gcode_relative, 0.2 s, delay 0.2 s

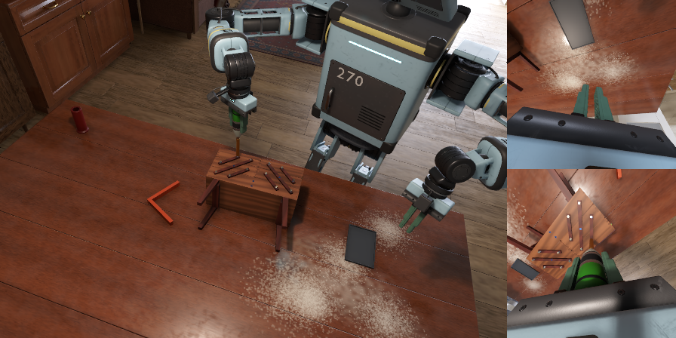R 437 -241 293, -3 5 -100, -16 -99 -4, 37. L 406 329 252, 34 -5 -94, 17 98 1, 12. Base. Camera 1142 270 1019, -59 -36 -73, -60 79 9

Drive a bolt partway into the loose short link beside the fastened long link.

T1 G91 G1 X-0.9 Y0.1 Z1.0 A0.0 B-0.1 C-0.4 S0.0
